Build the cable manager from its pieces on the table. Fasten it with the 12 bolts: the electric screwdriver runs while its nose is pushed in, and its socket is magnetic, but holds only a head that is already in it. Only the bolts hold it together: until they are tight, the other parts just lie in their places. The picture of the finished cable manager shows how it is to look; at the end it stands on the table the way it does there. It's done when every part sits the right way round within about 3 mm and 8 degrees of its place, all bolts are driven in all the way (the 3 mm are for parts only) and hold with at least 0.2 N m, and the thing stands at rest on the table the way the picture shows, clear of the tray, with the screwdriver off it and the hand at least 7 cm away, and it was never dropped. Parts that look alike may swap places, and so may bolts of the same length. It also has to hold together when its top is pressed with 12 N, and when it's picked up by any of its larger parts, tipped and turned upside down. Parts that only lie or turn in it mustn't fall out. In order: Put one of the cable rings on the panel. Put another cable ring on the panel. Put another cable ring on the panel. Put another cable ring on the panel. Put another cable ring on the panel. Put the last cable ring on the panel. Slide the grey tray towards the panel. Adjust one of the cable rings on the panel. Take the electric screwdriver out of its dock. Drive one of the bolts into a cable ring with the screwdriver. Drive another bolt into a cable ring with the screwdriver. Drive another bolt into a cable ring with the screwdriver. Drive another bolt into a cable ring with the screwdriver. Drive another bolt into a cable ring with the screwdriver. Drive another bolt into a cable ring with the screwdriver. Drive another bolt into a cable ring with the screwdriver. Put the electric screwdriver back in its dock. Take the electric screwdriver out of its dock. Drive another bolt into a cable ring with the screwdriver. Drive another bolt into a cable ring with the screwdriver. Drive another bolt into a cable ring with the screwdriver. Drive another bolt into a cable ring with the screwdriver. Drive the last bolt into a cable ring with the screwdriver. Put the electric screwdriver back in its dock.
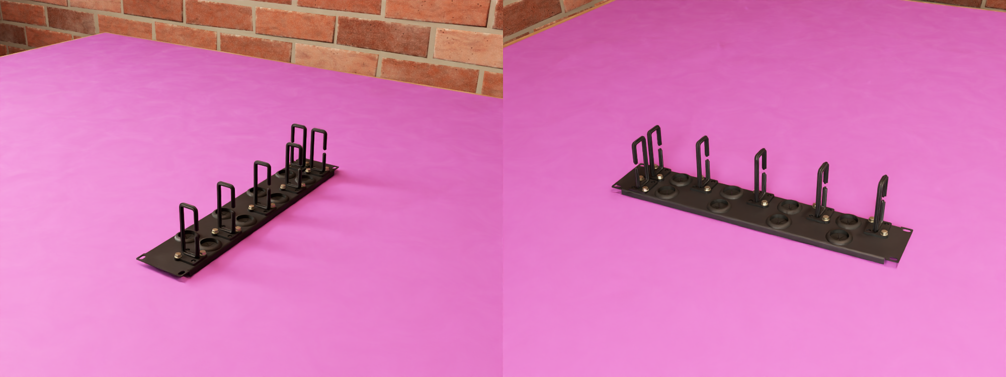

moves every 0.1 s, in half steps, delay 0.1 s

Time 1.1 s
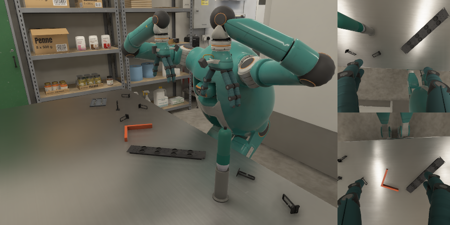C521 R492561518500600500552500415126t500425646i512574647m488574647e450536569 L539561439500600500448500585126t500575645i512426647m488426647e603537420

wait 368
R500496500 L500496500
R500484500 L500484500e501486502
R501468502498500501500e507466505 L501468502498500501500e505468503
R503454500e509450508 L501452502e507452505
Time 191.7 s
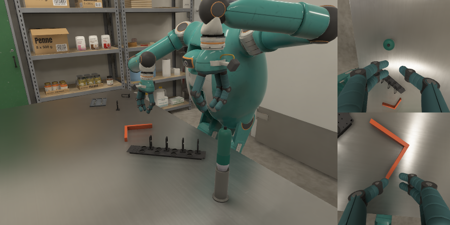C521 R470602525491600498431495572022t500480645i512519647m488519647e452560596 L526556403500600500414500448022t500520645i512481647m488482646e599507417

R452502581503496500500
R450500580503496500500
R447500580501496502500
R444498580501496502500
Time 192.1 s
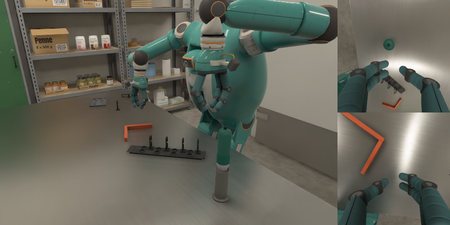C521 R459602543490600499429494570022t500480645i512519647m488519647e452555617 L526556403500600500414500448022t500520645i512481647m488482646e600507417

R442498581501498502500
R440498581501498502500e521446582
R436498579501498502500
R433496576501498502500
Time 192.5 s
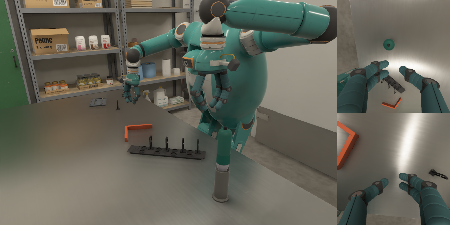C521 R447602560489599499428493569022t500480645i512519647m488519647e456545636 L526556403500600500414500448022t500520645i512481647m488482646e600507417

R437498575501496502500
R439498576
R443496573
R450492562501498502500
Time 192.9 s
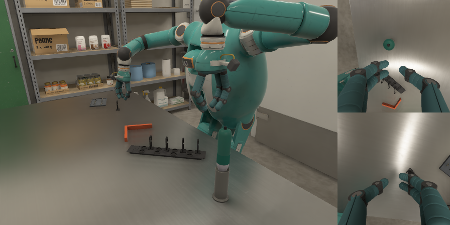C521 R433602577489599499426492567022t500480645i512519647m488519647e461535648 L526556403500600500414500448022t500520645i512481647m488482646e599507417

R460492546
R473496530
R486500517
hold
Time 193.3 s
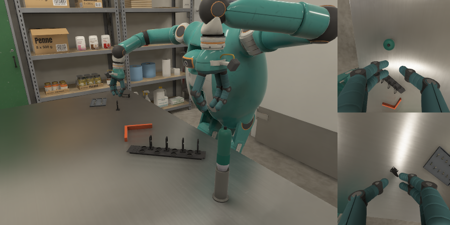C521 R425600587488599500426492566022t500480645i512519647m488519647e464529653 L527556403500600500414500448022t500520645i512481647m488482646e599507417

hold
hold
hold
hold
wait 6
